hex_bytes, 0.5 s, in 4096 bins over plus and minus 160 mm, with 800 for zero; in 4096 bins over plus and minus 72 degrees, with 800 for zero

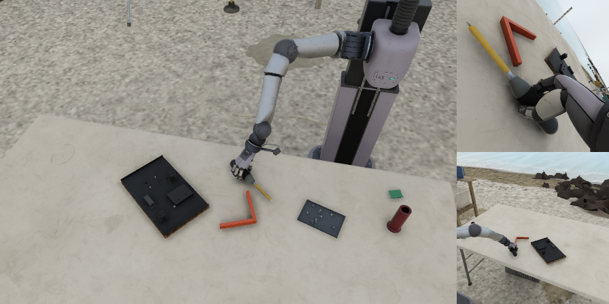R 49 1110 844, 0 100 0, -74 0 -67, 26, tips 15 20 104, 18 59 105, 3 58 105, -11 59 102. Base. Camera 1125, -1 76 65, 100 1 0

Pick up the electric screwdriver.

7EC7FE5D0800800800DD87F28018008008008008008008007FF7F3806800800800
